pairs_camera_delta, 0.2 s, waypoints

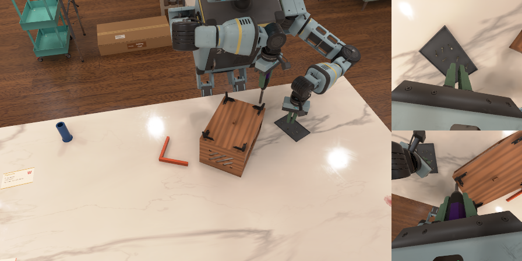R 277 -196 1181, 1 65 76, -70 55 -45, 29. L 449 -49 1383, 1 65 76, -96 -22 19, 8. Base. Camera 1082, -1 -65 -76

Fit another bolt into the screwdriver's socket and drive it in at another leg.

R: position x=+0 y=+1 z=+1 grip=-29 | L: position x=+0 y=+0 z=+0 grip=+1 | base forward=+0 left=+0 turn_left=+0.0
